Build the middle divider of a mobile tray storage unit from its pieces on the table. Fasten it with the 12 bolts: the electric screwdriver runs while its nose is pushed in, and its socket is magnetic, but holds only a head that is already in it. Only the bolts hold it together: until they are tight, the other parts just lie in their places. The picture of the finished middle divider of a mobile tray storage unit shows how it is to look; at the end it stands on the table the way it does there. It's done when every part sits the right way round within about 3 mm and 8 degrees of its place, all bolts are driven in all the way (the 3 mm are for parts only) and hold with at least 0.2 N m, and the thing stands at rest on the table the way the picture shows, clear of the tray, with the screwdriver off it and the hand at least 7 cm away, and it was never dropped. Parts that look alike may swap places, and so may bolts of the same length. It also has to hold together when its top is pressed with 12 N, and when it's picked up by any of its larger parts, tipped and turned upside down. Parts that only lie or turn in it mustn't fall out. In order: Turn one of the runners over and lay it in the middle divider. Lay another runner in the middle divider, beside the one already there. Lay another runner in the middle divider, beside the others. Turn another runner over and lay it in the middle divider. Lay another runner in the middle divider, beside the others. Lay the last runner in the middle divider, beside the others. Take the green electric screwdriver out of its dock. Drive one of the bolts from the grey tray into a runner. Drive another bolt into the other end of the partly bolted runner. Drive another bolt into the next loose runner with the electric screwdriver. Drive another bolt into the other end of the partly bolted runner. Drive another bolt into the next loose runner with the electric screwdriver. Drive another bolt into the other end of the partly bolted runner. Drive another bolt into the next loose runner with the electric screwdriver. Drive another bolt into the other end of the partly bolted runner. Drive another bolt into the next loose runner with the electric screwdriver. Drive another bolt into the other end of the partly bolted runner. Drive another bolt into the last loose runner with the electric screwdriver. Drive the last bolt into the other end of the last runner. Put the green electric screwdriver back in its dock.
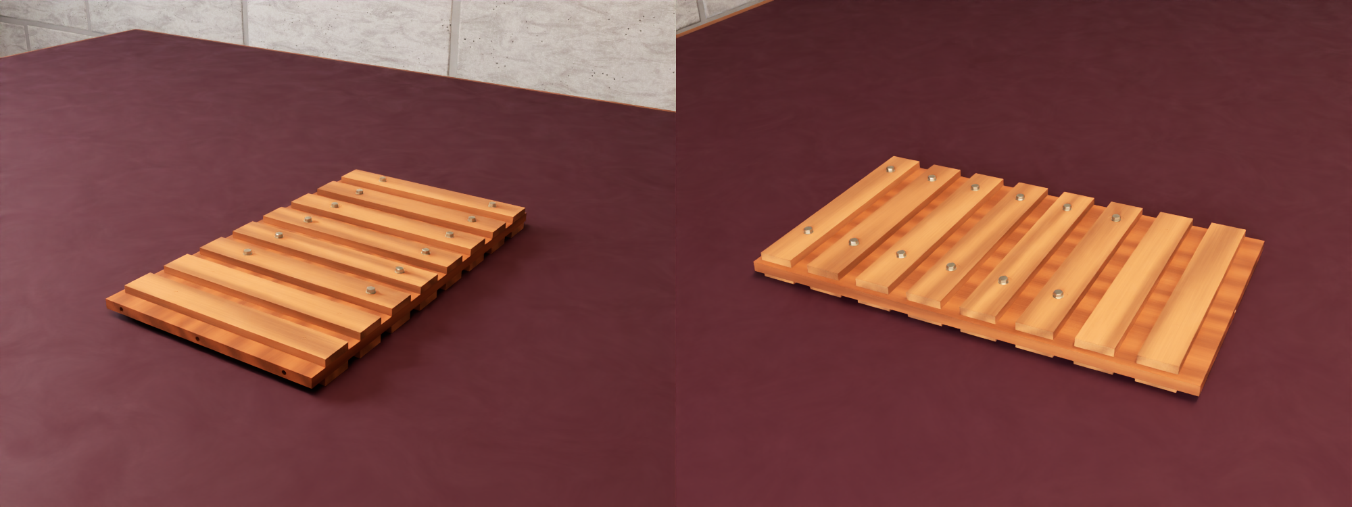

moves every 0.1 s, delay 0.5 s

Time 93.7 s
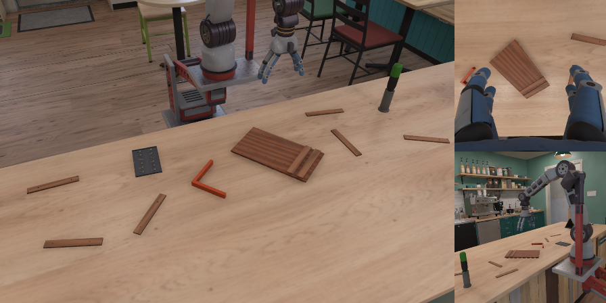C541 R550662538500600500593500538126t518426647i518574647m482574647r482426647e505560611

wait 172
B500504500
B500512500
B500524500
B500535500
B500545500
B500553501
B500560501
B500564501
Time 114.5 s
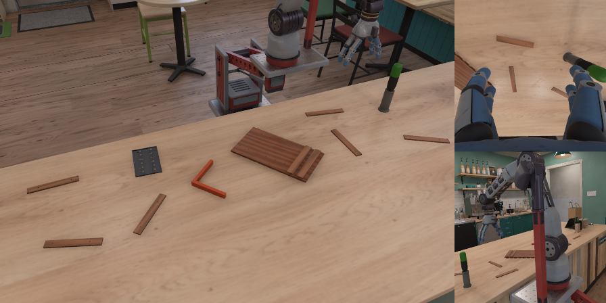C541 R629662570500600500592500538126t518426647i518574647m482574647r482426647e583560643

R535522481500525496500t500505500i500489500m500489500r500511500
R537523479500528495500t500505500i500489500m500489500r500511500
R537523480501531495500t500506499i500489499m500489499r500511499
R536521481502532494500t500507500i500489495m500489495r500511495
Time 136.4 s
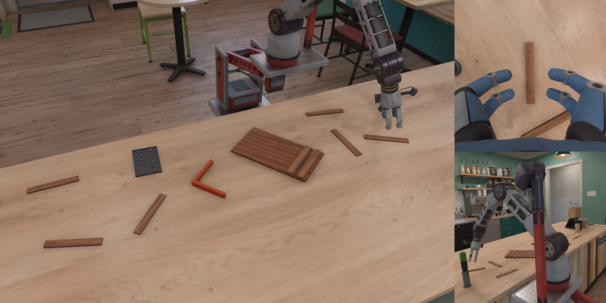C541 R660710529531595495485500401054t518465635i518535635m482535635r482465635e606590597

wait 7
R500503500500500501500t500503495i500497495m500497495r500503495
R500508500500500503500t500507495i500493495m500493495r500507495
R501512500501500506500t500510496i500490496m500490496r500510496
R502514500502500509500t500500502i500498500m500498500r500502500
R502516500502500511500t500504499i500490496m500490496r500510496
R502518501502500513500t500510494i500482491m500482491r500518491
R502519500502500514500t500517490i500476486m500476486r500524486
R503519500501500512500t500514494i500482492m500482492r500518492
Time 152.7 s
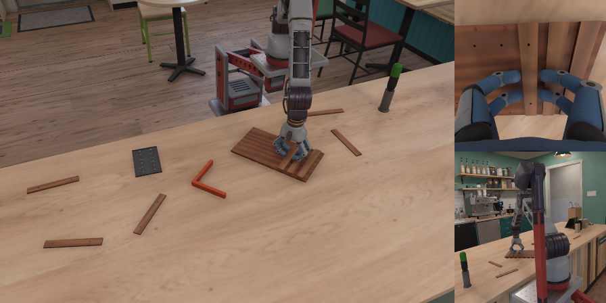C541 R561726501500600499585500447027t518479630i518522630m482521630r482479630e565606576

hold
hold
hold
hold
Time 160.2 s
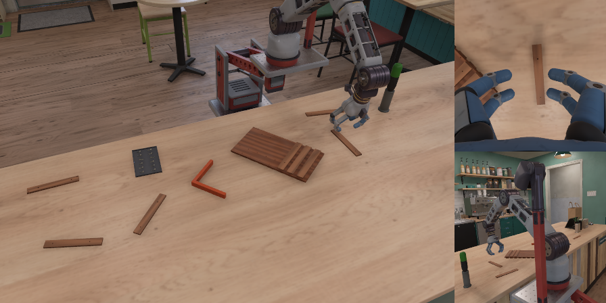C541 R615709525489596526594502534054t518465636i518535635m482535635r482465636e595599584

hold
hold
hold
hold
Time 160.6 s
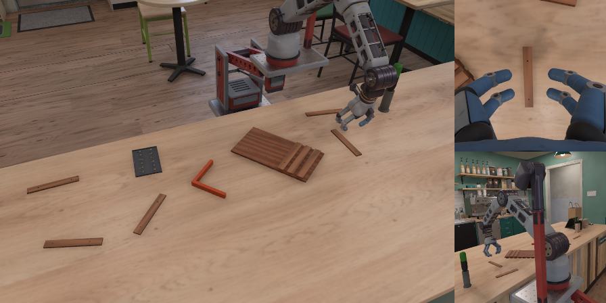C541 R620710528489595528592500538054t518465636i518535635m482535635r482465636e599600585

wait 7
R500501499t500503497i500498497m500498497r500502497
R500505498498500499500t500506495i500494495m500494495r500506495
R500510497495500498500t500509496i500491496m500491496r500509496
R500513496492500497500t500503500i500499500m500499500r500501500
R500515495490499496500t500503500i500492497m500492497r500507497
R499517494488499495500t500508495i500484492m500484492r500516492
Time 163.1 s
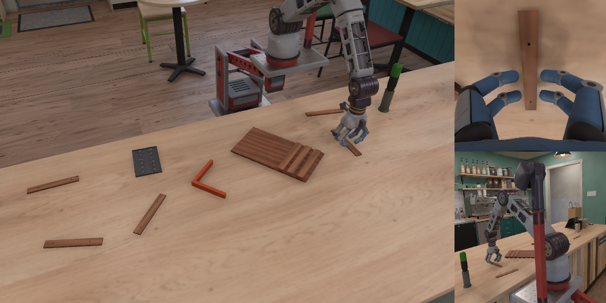C541 R620729522500600500592500539031t518476630i518523630m482523630r482477631e598599585

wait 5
R500502500
R500503500
R500503500
R500502500
R500502500
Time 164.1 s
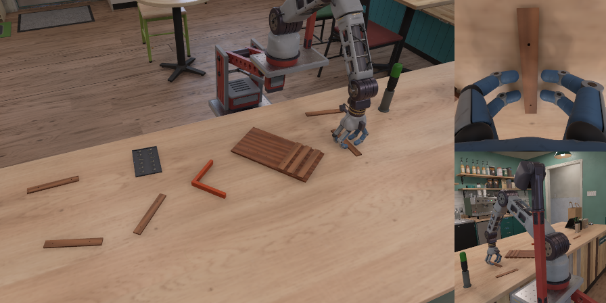C541 R620731522500600500592500539031t518476631i518524630m482523630r482476631e598601584

R500503500
R500503500
R500500500m500501500
hold
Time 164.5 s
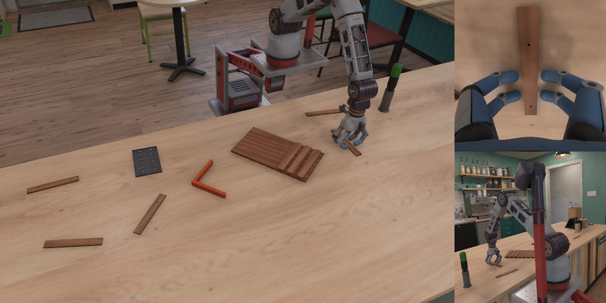C541 R620732522500600500592500539031t518476631i518524630m482523630r482476631e598601584

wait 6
R500502500
R500503500t500503500i500497500m500497500r500503500
Rt500505500i500495500m500495500r500505500
hold
Rt500503500i500496500m500495500r500505500
Rt500502500i500496500m500496500r500504500
hold
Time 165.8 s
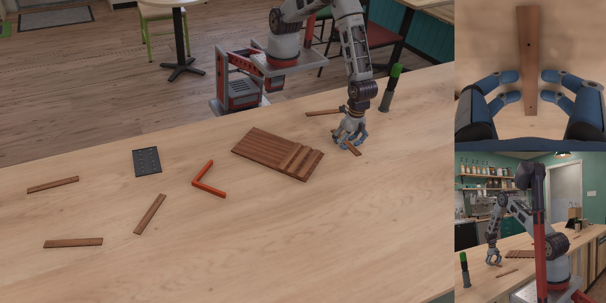C541 R620732522500600500592500539032t518476631i518524630m482524630r482476630e598601584

Rt500500499i500498499m500497499r500503499
Rt500506496i500488494m500488494r500512494
R500501500500501500500t500512493i500480488m500480488r500521488
R499498500500505500500t500513493i500479487m500478487r500522486
R499495500500510500500i500480489m500479488r500522487
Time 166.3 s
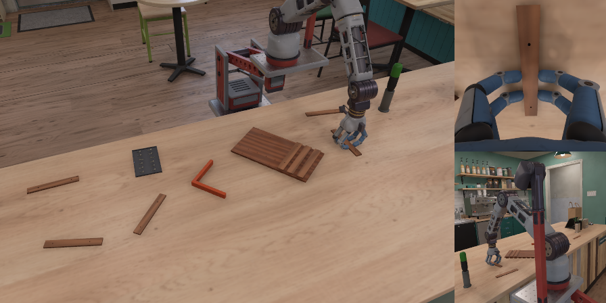C541 R620732522500600500592500539021t518481630i518519630m482519630r482482630e598602583

R498492500500514500500t500511494i500481490m500481489r500521488
R496490500500518500500i500482490m500482490r500519489
R494490500500523500500t500509495i500484491m500483491r500518490
R492490500500527500500i500485492m500484492r500517491
R491491500500529500500t500508495i500486492m500485492r500516491
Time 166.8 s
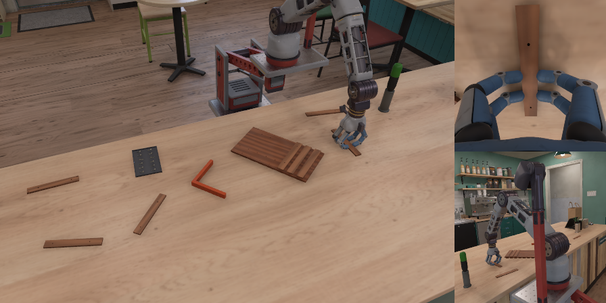C541 R620732522500600500594500534019t518482629i518517629m482517629r482482630e598601584

R490492500500531500500t500508496r500516492
R491494500500531500500t500507496i500487493m500486493
R490494499500531500500r500515492
R490495499500531500500m500487493
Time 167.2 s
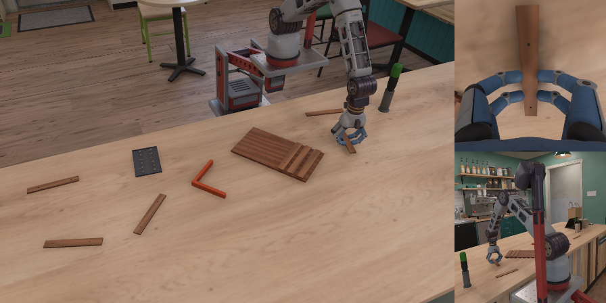C541 R618728522500600500600500505019t518482629i518517630m482517630r482482630e597599585

R490495499500532500500
R491496499500532500500
R491496499500531500500t500506497i500488494
R491496499500531500500r500514493
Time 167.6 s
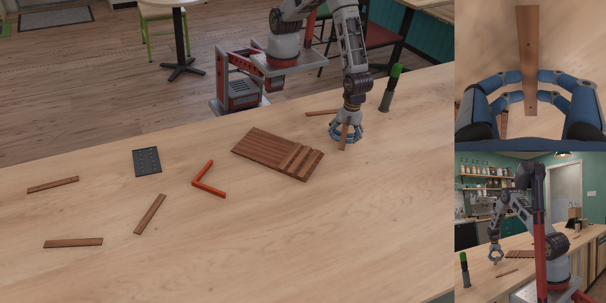C541 R614725522500600500592500461019t518482629i518517630m482517630r482482630e594596586

R491496500500532500500
R491497500500532500500
R491497500500531500500
R491497500500531500500
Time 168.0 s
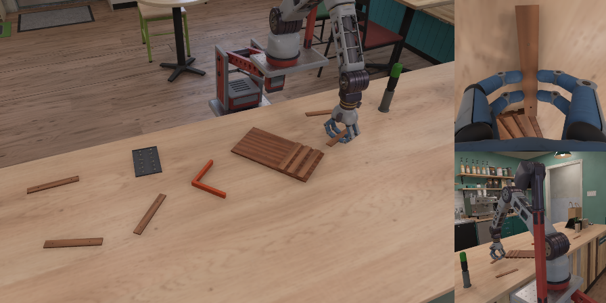C541 R610723521500600500565500424019t518482629i518517630m482517630r482482630e592595587

R491498500500531500500
R491498499500531500500
R491497499500532500500
R491497499500532500500
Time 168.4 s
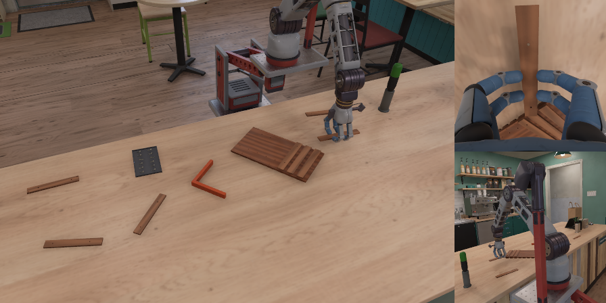C541 R606721521500600500523500403019t518482630i518517630m482517630r482482630e589593587

R491497500500531500500
R490497500500531500500
R490497499500532501500
R491498499500532501500
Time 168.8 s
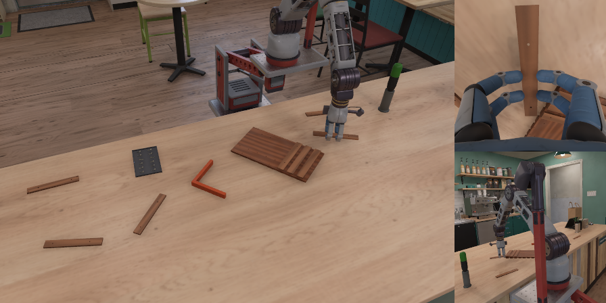C541 R602720520500600500478500403019t518482630i518517630m482517630r482482630e587593587

R491498500500531500500
R490498500500531500500m500488494
R489498499500531500500
R489498499500531500500r500514492
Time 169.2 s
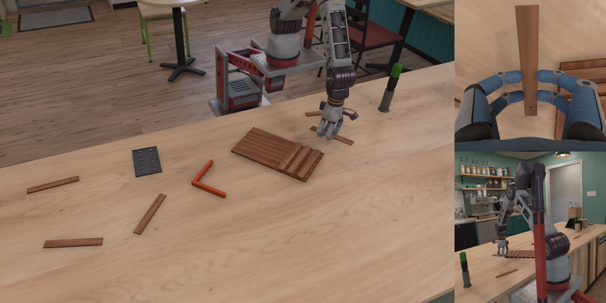C541 R598719520501600500436500423019t518482630i518517630m482517630r482482630e585591588

R489497500500532500500
R489497500500532500500
R488497499500531500500
R488498499500529500500
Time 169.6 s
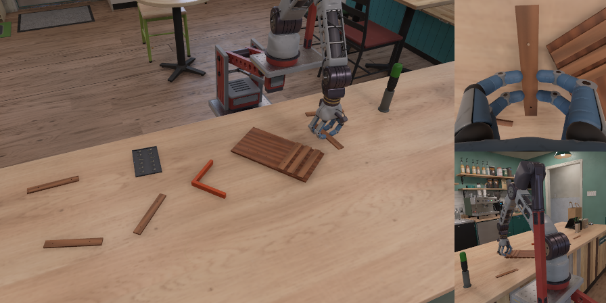C541 R594718520500600500408500460019t518482630i518517630m482517630r482482630e583591588

R489497500500526500500
R489498500500521501500
R490498499500517501500
R493499499500513500500
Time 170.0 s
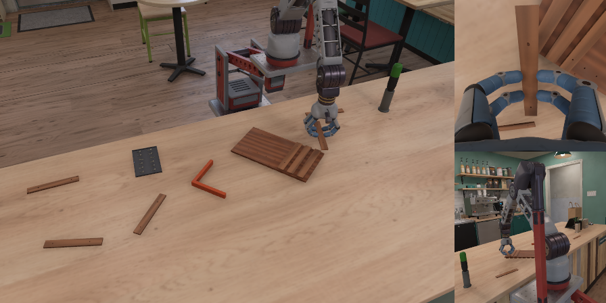C541 R589717520500600500400500506019t518482630i518517630m482517630r482482630e580590589

R495499500500509500500
R496500500500506500500
R497499500500505500500
hold
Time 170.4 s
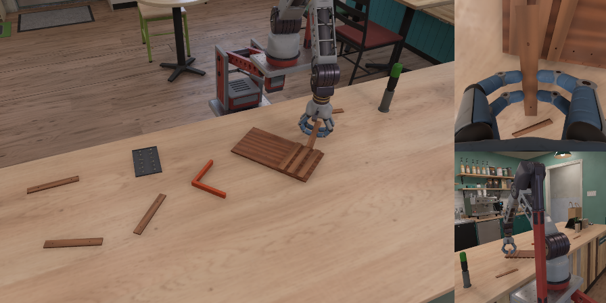C541 R584716520500600500408500540019t518482630i518517630m482517630r482482630e577589589

hold
hold
hold
hold
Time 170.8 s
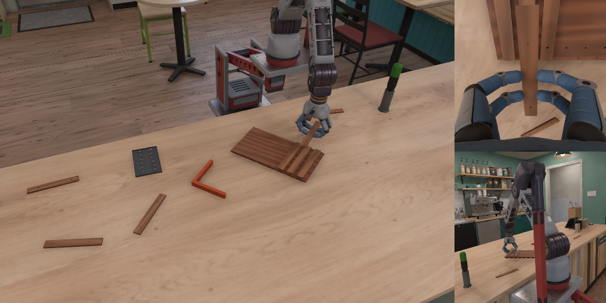C541 R582716519500600500414500552019t518482630i518517630m482517630r482482630e576589589

B499497500
B499485500
B500469500
R499501499 B500455500
B500448500
B500448500
B500455500
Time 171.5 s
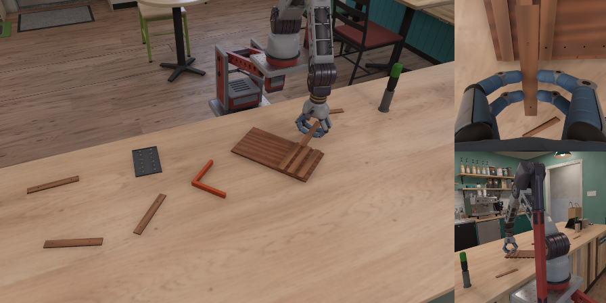C541 R581715520500600500415500553019t518482630i518517630m482517630r482482630e576589589

B500469500
B500486500
hold
hold
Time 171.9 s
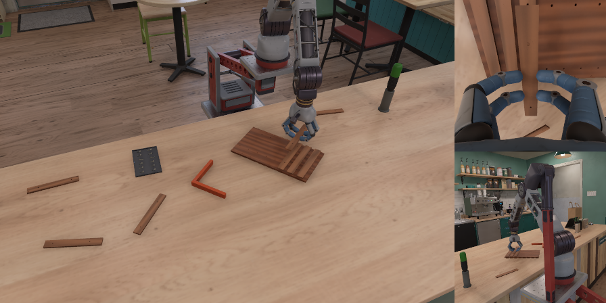C541 R566715513500600500415500553019t518482630i518517630m482517630r482482630e560589583

hold
Rt500506498
hold
hold
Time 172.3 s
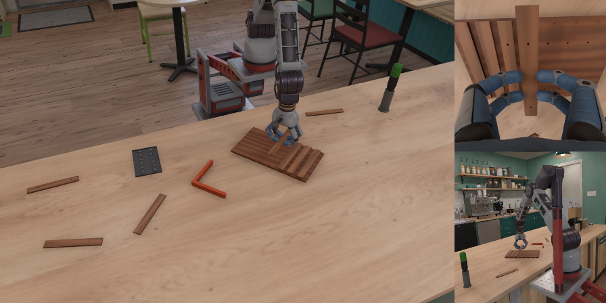C541 R552715508500600500415500553019t518482630i518517630m482517630r482482630e547589577

Rt500506497
Ri500489494
Ri500490494m500489494
Rt500505497i500490495r500513493
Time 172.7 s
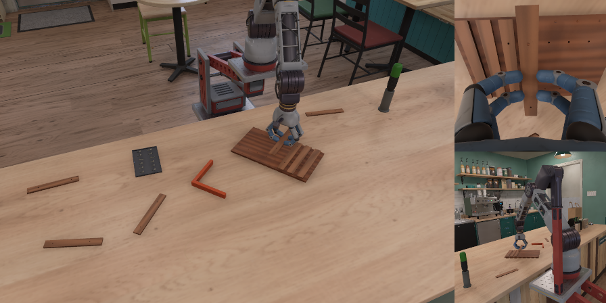C541 R553715508500600500415500553019t518482630i518517630m482517630r482482630e548589578

hold
R500499500i500491495
R500497500m500490495r500512494
R500495500r500511494
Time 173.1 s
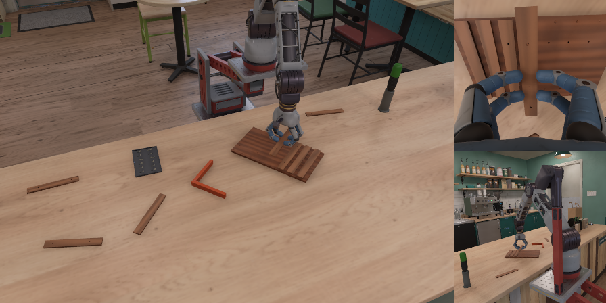C541 R553715508500600500415500553018t518482630i518516630m482517630r482483630e547589578

R500494500
R500490500i500492496
R500486500t500504497
R500481500
R500479500
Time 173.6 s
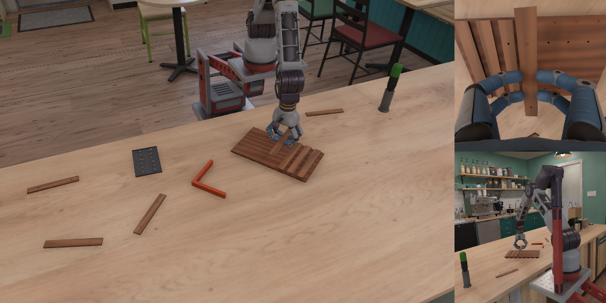C541 R553715508500600500415500553018t518482630i518516629m482517630r482483630e547589578

R500485500r500510495
R500494500
R500506500
R500515500
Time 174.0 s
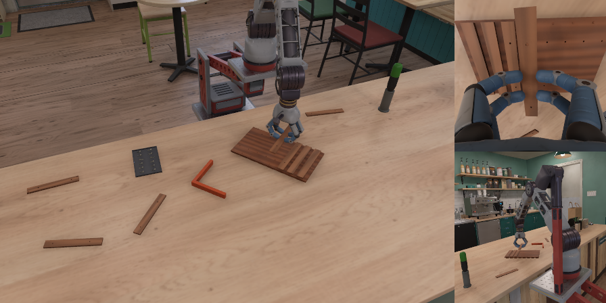C541 R553711508500600500415500553018t518482630i518516629m482517630r482483630e547587580

R500526499
R500532500
R500533500
R501527501
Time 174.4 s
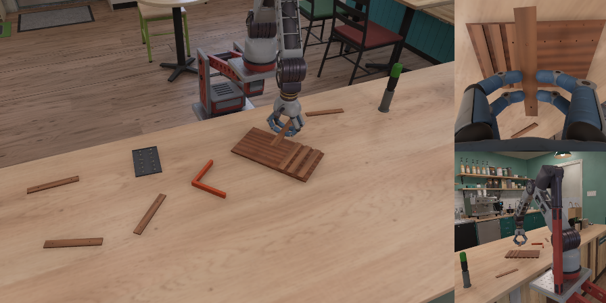C541 R553705508500600500415500553018t518482630i518516629m482517630r482483630e547584583

R501520500
R500514500
R499509500
R500506500
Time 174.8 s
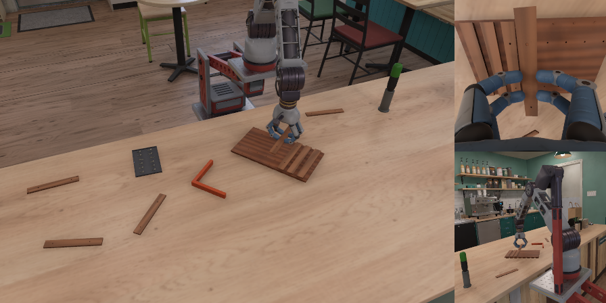C541 R553714508500600500415500553018t518482630i518516629m482517630r482483630e547589578

R500503500
hold
hold
hold
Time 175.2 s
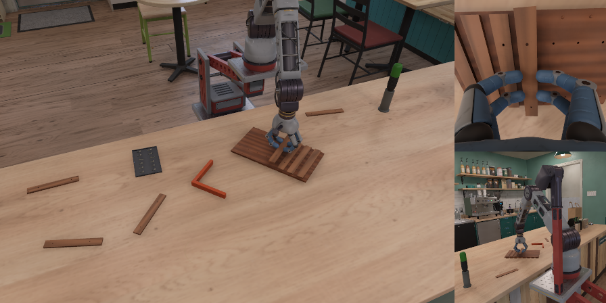C541 R553724508500600500415500553018t518482630i518516629m482517630r482483630e548593574

hold
hold
hold
hold
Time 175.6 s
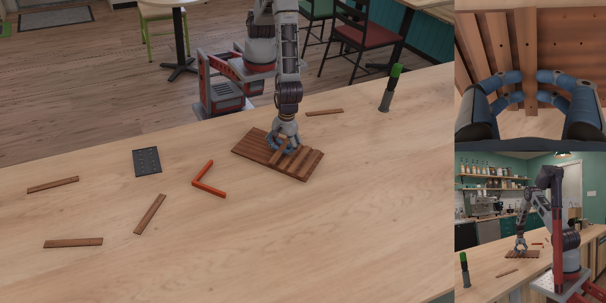C541 R553725508500600500415500553018t518482630i518516629m482517630r482483630e548594573

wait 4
R501501501500502500500
R501502501500503500500
R501503501
Rt500505497
R500502500
R500502500
R500503500
R500502500
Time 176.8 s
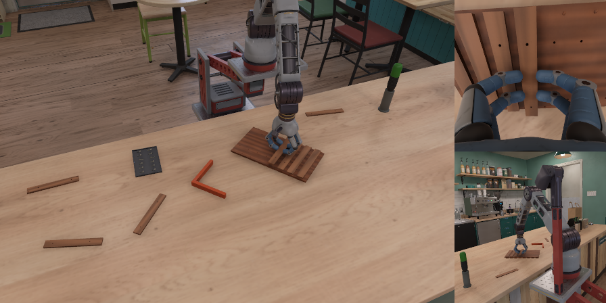C541 R553726508500600500417500555018t518482630i518516629m482517630r482483630e548594573

R500502500
R500502500
R500502500
R500502500
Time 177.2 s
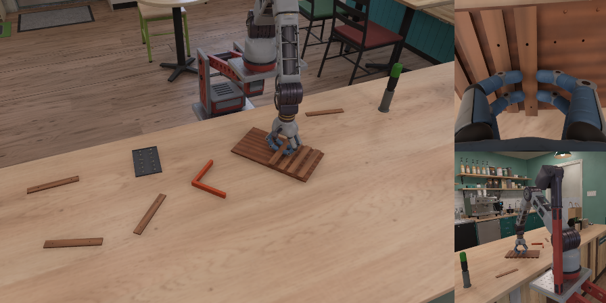C541 R553727508500600500417500555018t518482630i518516629m482517630r482483630e548595572

R500502500
R500502500
R500500500i500491496m500489494r500511495
hold
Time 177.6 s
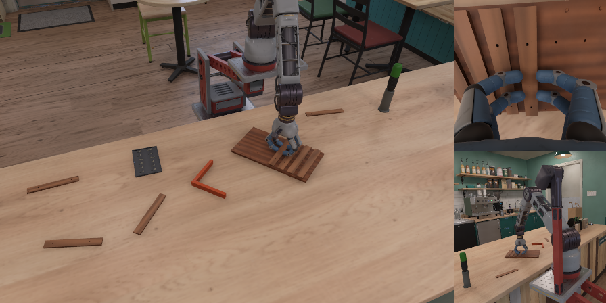C541 R553728508500600500417500555018t518482630i518516629m482517630r482483630e548595572

hold
hold
hold
hold
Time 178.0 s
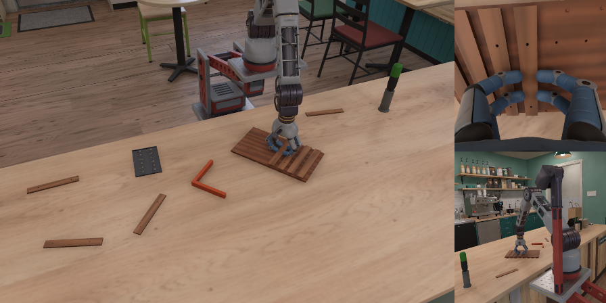C541 R553728508500600499417500555018t518482630i518516629m482517630r482483630e548596572

Ri500492496m500490494r500510495
Rt500504498i500493497m500492495r500508496
R500501500t500501499i500497499m500497498r500503498
Rt500499500i500500501m500501500r500499500
R500502500i500501500
R500501499
R501501499
R501501500
R501501501
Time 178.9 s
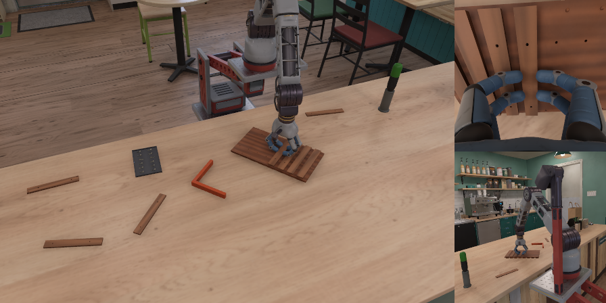C541 R553728508500600499417500555018t518482630i518516629m482517630r482483630e548596572

R500501502
hold
R499501501t500501501r500500501
R498501500i500500501
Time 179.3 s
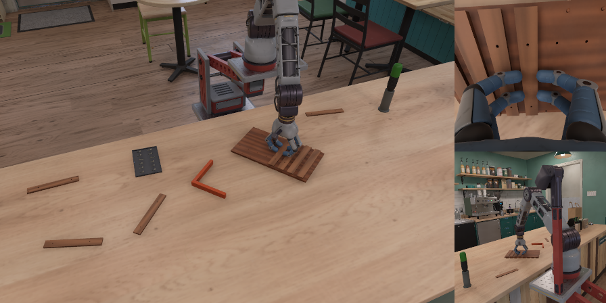C541 R553728508500600500417500555020t518481629i518517629m482518630r482483630e548596572

Rr500500501
R499501499
hold
R499501498
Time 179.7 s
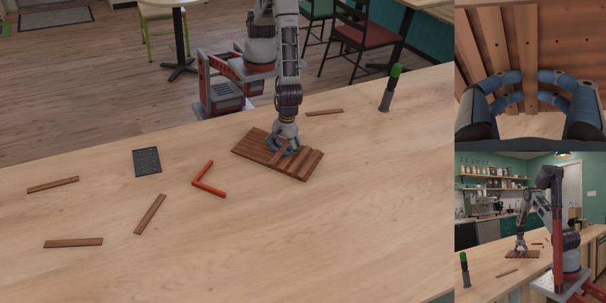C541 R554728509500600500417500555020t518481629i518517629m482518630r482482630e548596572

R500501499
hold
R501502500
hold
R500501501i500500499r500499500
hold
